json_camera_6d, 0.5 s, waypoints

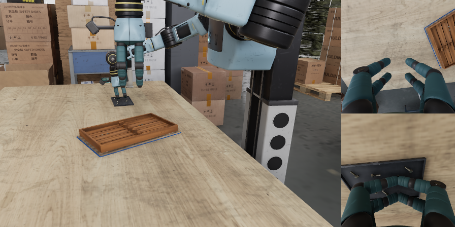R -250 -70 1462, 15 92 36, -22 -33 92, 0, tips 19 -5 109, 19 5 109, -19 6 109, -19 -5 109. L -90 -80 647, -1 95 32, -10 -32 94, 29, tips 19 22 130, 19 -23 131, -19 -23 131, -19 23 131. Base. Camera 411, 2 -95 -32
{"right": {"position": [-0.250, -0.070, 1.462], "rotation": [-0.964, 0.219, -0.150, -0.217, -0.325, 0.920], "gripper": 0.000, "thumb": [0.019, -0.005, 0.109], "index": [0.019, 0.005, 0.109], "middle": [-0.019, 0.006, 0.109], "ring": [-0.019, -0.005, 0.109]}, "left": {"position": [-0.090, -0.080, 0.647], "rotation": [-0.995, 0.023, -0.101, -0.103, -0.322, 0.941], "gripper": 0.029, "thumb": [0.019, 0.022, 0.130], "index": [0.019, -0.023, 0.131], "middle": [-0.019, -0.023, 0.131], "ring": [-0.019, 0.023, 0.131]}, "base": [0.000, 0.000, 0.000]}

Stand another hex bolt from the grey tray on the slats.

{"right": {"position": [-0.246, -0.089, 1.457], "rotation": [-0.964, 0.219, -0.150, -0.217, -0.325, 0.920], "gripper": 0.000, "thumb": [0.019, 0.001, 0.104], "index": [0.019, -0.005, 0.101], "middle": [-0.019, -0.005, 0.100], "ring": [-0.019, 0.005, 0.101]}, "left": {"position": [-0.089, -0.080, 0.646], "rotation": [-0.995, 0.022, -0.101, -0.103, -0.322, 0.941], "gripper": 0.029, "thumb": [0.019, 0.023, 0.130], "index": [0.019, -0.022, 0.131], "middle": [-0.019, -0.022, 0.131], "ring": [-0.019, 0.023, 0.131]}, "base": [0.000, 0.000, 0.001]}
